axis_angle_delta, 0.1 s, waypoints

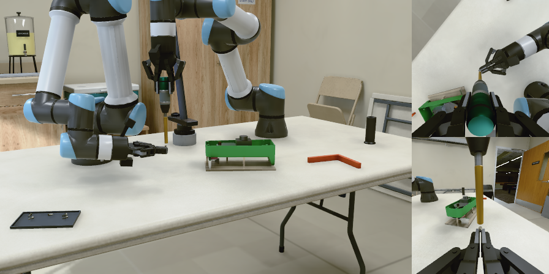R 411 -310 100, 25 96 -12, 97 -25 0, 2. L 413 -288 300, 1 0 -100, -71 -71 0, 33. Camera 1699 -909 452, -84 50 -21, 51 86 0

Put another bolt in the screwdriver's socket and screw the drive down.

right position: -0.1 -0.1 0.2; rotation: -0.97 0.25 0.00 4.5; gripper: 0.0
left position: 0.0 0.0 0.0; rotation: 0.10 0.90 0.41 0.3; gripper: 2.3
